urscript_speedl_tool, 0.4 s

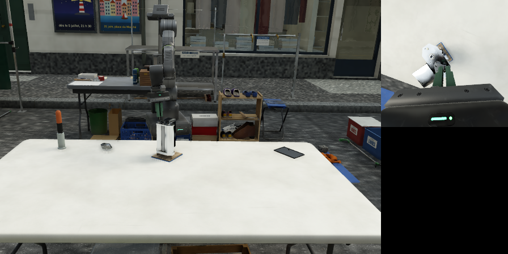R -154 512 1784, 8 99 -14, -87 0 -49, 6. Base. Camera 1518, 1 31 95, 100 -2 0

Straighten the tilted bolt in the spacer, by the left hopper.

speedl(in_tool([0.014, 0.000, 0.004, -0.03, -0.36, 0.10]), a=5)
rq_move(246)
set_base([0.000, 0.000, 0.000])
